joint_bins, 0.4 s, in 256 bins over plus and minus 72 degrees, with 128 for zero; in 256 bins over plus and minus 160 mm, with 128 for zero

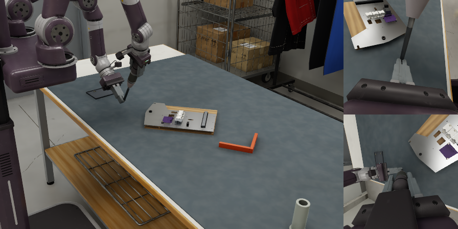R joints 3 13 53 93 73 31 -78, 428 -97 229, 19 48 -86, 20 -87 -45, 36. L joints -4 58 48 70 98 48 4, 409 0 61, 9 -74 -67, -99 -13 1, 2. Torso joints 810. Base. Camera -430 -1482 845, 54 71 -45, 80 -59 2

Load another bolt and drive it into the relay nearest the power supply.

128 128 128 128 128 128 128 71 128 128 128 128 128 127 128 43 128 128 128 128
